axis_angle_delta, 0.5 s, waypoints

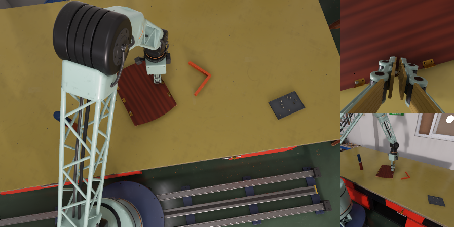R 659 -314 45, 0 1 -100, 100 -7 -1, 6. Base. Camera 107 -308 1235, 30 -3 -95, -14 -99 -1

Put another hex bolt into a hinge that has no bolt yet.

position: 0.0 -0.2 -0.1; gripper: 0.0
base: 0.0 0.0 0.0
